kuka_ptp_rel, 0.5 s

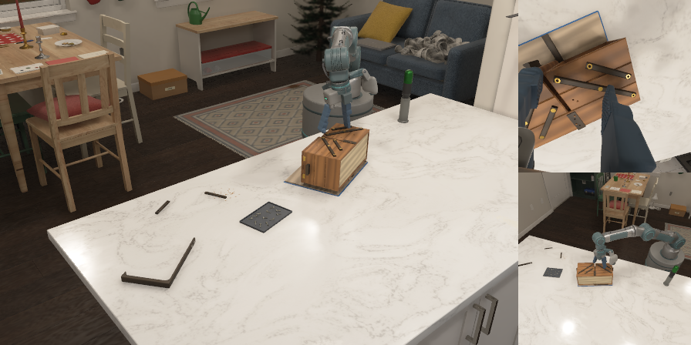R joints 80 58 33 10 95 -33, 192 -699 926, 15 14 -98, 72 66 21, 85. Torso joints 34. Base. Camera 555 -2456 1674, -33 82 -47, 93 36 -1

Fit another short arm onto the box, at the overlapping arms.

PTP_REL {A1 -0.02, A2 0.93, A3 -3.69, A4 0.07, A5 2.74, A6 0.50}
